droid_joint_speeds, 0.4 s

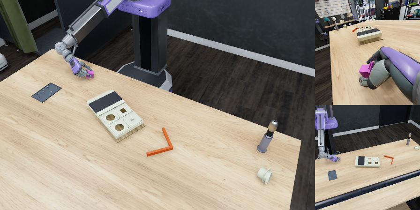R joints 11 70 244 58 -82 -48, 710 64 32, -46 58 -67, 78 62 0, 28, tips 15 16 122, 15 80 123, 6 36 87, -8 31 78, -18 32 70. Torso joints 660. Base. Camera 1632 1032 1021, -63 -33 -71, -47 88 1

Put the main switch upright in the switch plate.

[0.00, 0.00, 0.000, 0.00, 0.00, 0.00, 0.79, 0.000, 0.012, 0.000, 0.000, -0.021, 0.000, 0.000, 0.000, 0.000, 0.000, 0.000, 0.000, 0.000, 0.000, 0.000, 0.000, 0.000, 0.000, 0.000]
